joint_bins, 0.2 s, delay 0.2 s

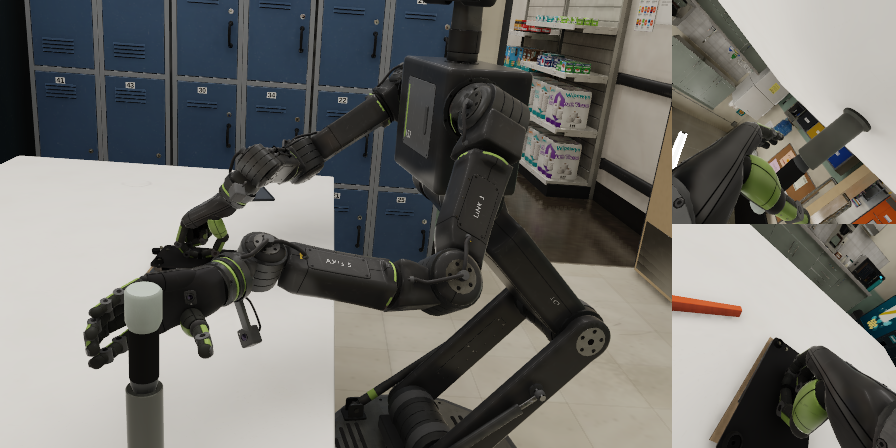R joints 54 -1 -67 79 12 -96 77, 532 52 18, 0 0 -100, 96 -27 0, 0, tips 15 40 105, 19 56 107, 6 45 63, -10 43 56, -21 42 51. L joints 26 36 -5 77 -31 -43 -29, 594 610 135, 17 98 -4, -98 17 11, 96, tips 15 13 123, 21 -105 124, 4 -106 125, -13 -107 122, -28 -105 102. Torso joints 343. Base. Camera 553 1269 507, -22 -92 -31, -98 21 7

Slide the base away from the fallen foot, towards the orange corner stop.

132 125 123 124 133 129 133 0 128 128 128 128 128 128 128 128 128 128 128 128 128 128 128 128 128 128 128 128 128 128 255 128 128 128 128 128 128 128 128 128 128 128 128 128 128 128 127 128 128 128
